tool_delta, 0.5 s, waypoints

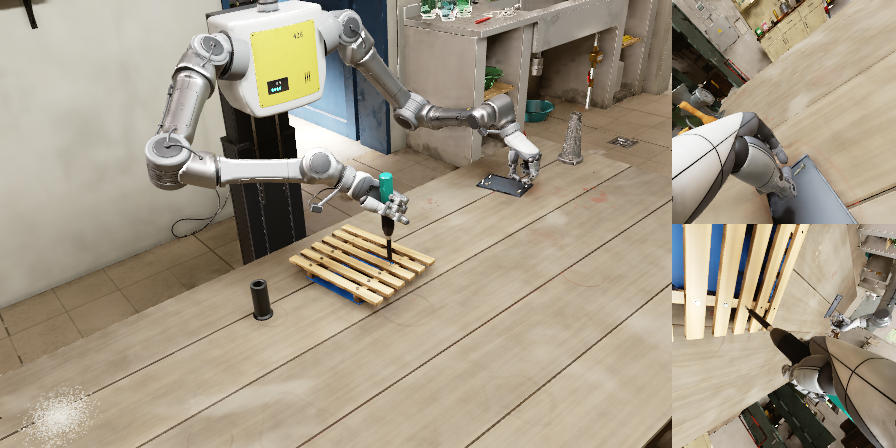R 107 679 1178, 71 27 -65, 48 49 73, 0, tips 25 83 120, 25 78 91, 6 49 78, -12 46 76. L 508 839 1643, 0 100 0, -69 0 72, 0, tips 18 -40 122, 19 -62 124, 7 -46 80, -11 -44 72. Base. Camera 876, -4 50 87, 100 7 0

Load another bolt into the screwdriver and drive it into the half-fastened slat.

R502502500500500500500t503513489i500497497m500500496r500501497 L500500500t500500500i500500500m500500500r500500500 B500500500
